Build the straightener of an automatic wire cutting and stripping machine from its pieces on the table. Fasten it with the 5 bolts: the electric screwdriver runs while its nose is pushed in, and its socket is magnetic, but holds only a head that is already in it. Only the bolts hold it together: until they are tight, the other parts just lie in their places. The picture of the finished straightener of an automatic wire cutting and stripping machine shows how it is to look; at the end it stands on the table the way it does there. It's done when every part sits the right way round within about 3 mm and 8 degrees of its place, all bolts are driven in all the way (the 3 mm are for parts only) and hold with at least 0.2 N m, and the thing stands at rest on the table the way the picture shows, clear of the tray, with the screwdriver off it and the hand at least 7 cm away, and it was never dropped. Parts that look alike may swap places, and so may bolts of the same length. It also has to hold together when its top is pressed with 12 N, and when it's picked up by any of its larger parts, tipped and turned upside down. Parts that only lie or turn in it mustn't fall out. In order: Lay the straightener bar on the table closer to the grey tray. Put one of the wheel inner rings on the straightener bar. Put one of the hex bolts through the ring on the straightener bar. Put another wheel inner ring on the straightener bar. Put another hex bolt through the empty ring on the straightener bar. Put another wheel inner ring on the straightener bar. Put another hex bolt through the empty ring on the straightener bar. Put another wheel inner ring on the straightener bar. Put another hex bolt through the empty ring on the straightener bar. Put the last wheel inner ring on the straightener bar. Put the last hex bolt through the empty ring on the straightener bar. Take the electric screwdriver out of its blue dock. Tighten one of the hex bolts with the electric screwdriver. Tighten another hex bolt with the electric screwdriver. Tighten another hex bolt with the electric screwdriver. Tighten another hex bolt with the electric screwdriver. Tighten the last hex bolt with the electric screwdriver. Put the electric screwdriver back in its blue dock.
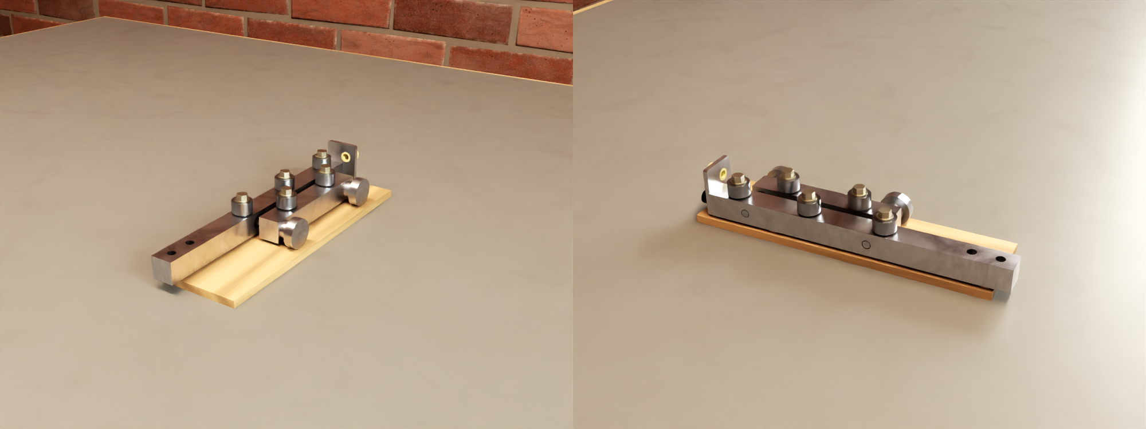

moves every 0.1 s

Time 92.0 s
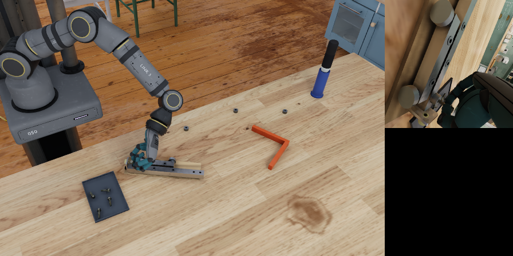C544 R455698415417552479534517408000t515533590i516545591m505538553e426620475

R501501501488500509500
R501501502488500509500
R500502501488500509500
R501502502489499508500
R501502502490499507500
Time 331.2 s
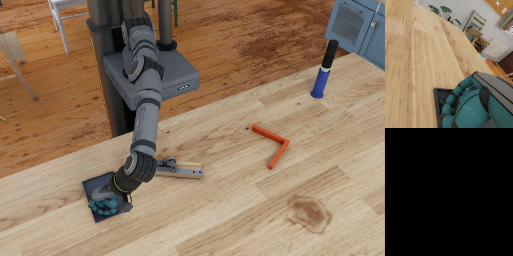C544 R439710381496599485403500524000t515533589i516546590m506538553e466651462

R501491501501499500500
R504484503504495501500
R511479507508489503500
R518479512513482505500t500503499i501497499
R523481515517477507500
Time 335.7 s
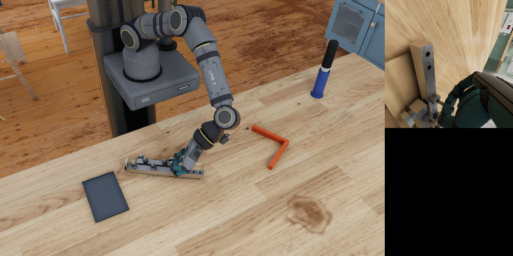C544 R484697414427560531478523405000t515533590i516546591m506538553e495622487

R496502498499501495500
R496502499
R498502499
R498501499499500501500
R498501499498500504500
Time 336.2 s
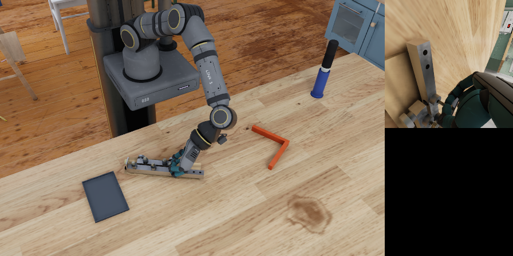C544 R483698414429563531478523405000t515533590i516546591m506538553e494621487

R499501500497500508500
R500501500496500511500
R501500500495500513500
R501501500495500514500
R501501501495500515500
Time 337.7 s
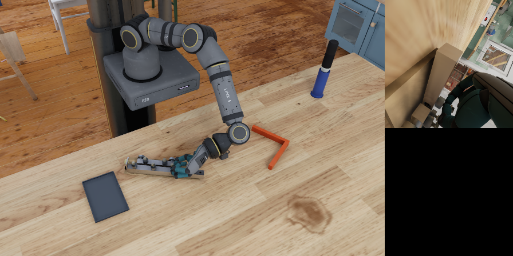C544 R483699414410536525474500404000t515533590i516545591m506538553e504637488

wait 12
R499500501
Rt501503499i500497498
Rt500501500i500499500
R500499500t500499500i500501500
Rt500498500i500502500
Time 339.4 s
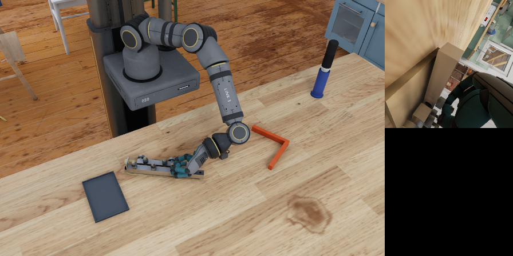C544 R483699414410536524474500404000t515533590i516546592m506538553e504637488

Rt500497500i500502500
Rt500497500i500504500m500500501
Rm500499505
Rt500498500m500500505
R499500500t500497500i499502500m500500505
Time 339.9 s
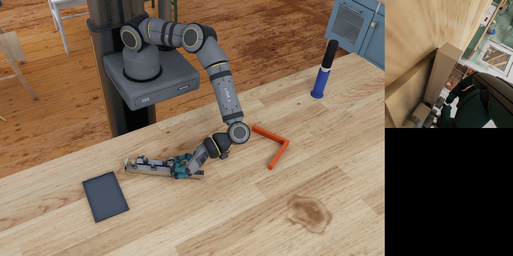C544 R484699414410536525474500404001t515530590i516550591m506537557e504637489

Ri499502500m500500505
Ri499502500
hold
Rt500498501i500502500
Rm499500501
hold
Rt500499500
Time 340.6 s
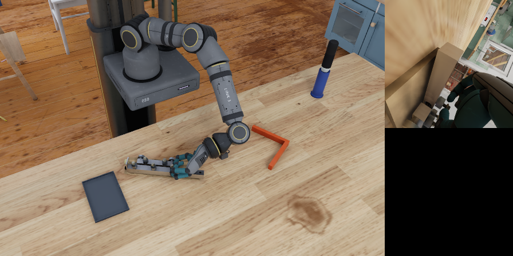C544 R483699414410536525474500404007t515525590i515554592m505537562e504637489

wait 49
R500498500
R500491500
R504484503502499498500
R515478510506498492500
R529476520512497484500
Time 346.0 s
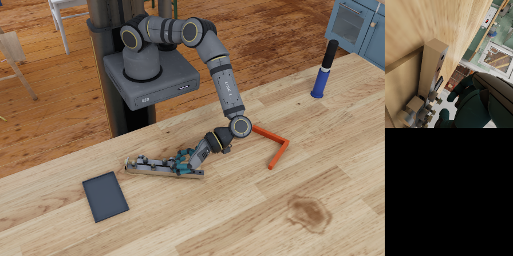C544 R486695416411539525475504403007t515525590i515554592m505537562e503633490

R542477528516496477500
R551480534519495473500
R555482537520494471500
R556484538520493471500
R556485538520492470500
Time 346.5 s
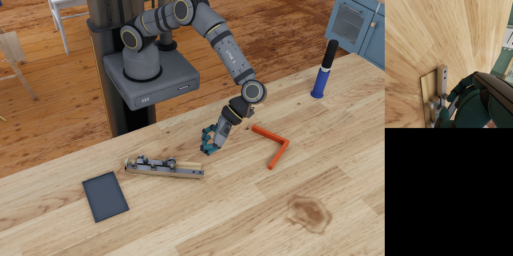C544 R507688430428562531491536407007t515525590i515554592m505537562e498617495

R556487538519492470500
R556489538518492469500
R557490539517492469500
R557491539516492468500
R556491539515492468500
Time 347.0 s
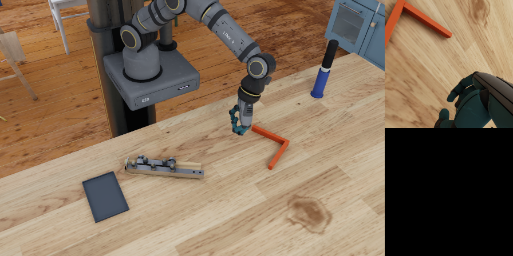C544 R532685447454579541522555419007t515525590i515554592m505537562e491608498

R556492539514493468500
R556492539514493469500
R556492539513493469500
R556492538512493469500
R555493538511494469500
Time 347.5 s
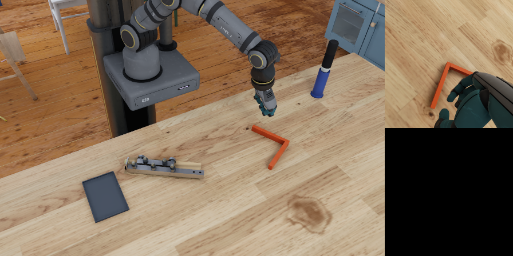C544 R556682463484584552553552433007t515525590i515554592m505537562e487605499

R555493538511495469500
R556494539511496470500
R556494539510496470500
R555495539510497471500
R554496538509498472500
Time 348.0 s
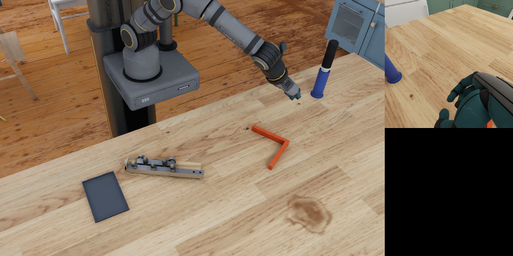C544 R580679480513576563575534444007t515525590i515554592m505537562e486606496

R552497537509499474500
R550497535508499475500
R549496535508500476500
R549496535508500477500
R547497535507500479500
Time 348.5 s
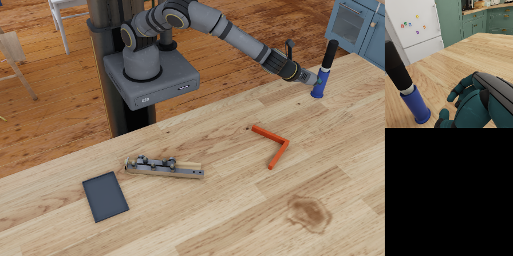C544 R601677496534561571585513448007t515525590i515554592m505537562e490614489

R543498532506501481500
R533498526505501486500
R523498519504501491500
R513499511
hold
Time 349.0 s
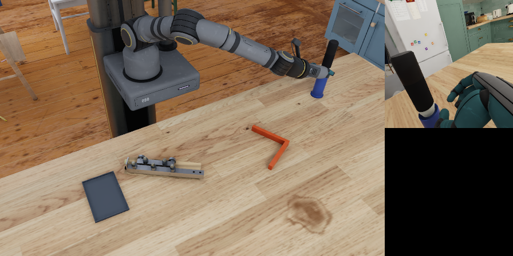C544 R613676505543551574586503449007t515525590i515554592m505537562e495625485

R501500501501501499500
hold
R499499499
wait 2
Rt500498503i499503504m500500503
Rt500489510i499513511m500503516
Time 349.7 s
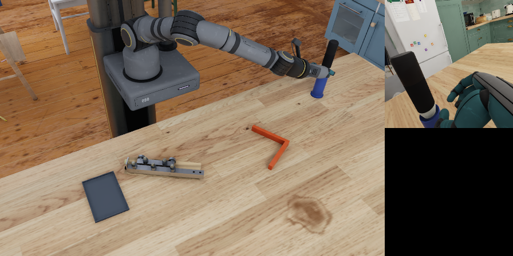C544 R613676505544551574585503448008t515525591i515554592m505537563e495626485

Rt499476514i500526513m499520535
Rt499470510i502528509m498539538
Rt499475504i504521503m499550528
Rt499485500m500536511
Rt499492499i502505499m500520501
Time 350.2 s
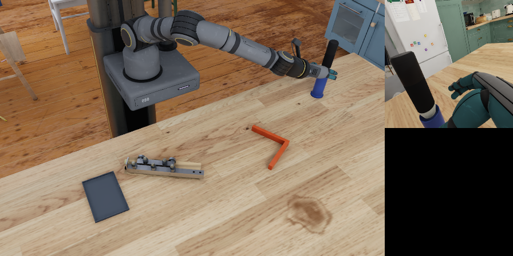C544 R613676505544551574585503448074t514495604i516586605m503577606e495626485

Rm500507499
hold
Rm500502500
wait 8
R500500502t500502500i500499500m500499500
R503500506t500509503i500494502m500497501
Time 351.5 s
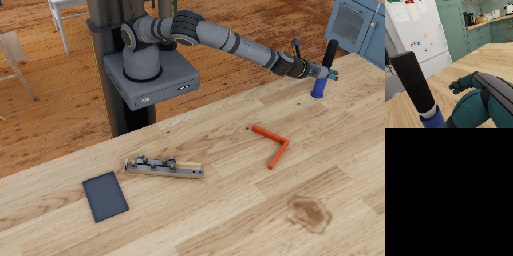C544 R613676505544551574585503448081t513490603i518589604m503589605e495626485

R507500513t500522504i500485504m500490501
R513499520500500499500t501536502i500476503m500485500
R516499526t501537499i499475501m500485499
R518500529
R517499528t499484498i500505498m500496500
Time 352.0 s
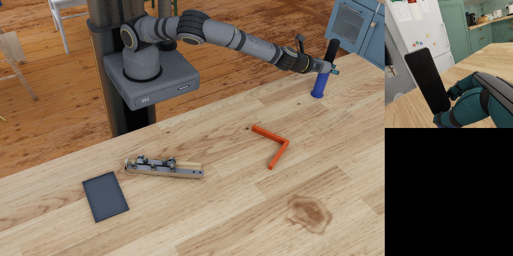C544 R618676514544550574585502448032t513524606i517565608m503572605e500628489

R515500526500499500500t500481497i501508497m500499500
R513501522t500472496i502515496m500505500
R508499514t500480498i501516498m500511500
R505499509t500488500i500511500
Rt500496501
